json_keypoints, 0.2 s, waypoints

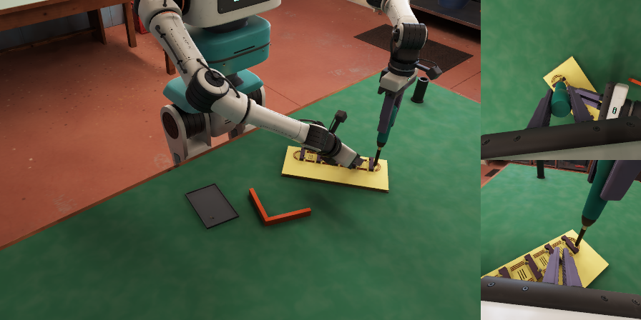R 516 132 42, 6 77 -63, 100 -8 0, 8. L 558 169 177, 0 0 -100, 17 -98 0, 35. Base. Camera 1063 -785 854, -59 50 -63, 63 77 1
{"right": {"points": [508.8, 39.8, 117.8, 502.6, 133.4, 41.7, 530.1, 131.0, 41.6]}, "left": {"points": [558.0, 169.4, 297.1, 562.6, 142.0, 177.2, 553.2, 195.7, 177.0]}, "base": [0.0, 0.0, 0.000]}

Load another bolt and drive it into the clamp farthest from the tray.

{"right": {"points": [508.4, 39.1, 115.7, 501.6, 132.3, 38.9, 530.3, 129.8, 38.8]}, "left": {"points": [557.8, 169.6, 293.3, 561.7, 147.2, 173.5, 554.1, 190.7, 173.2]}}
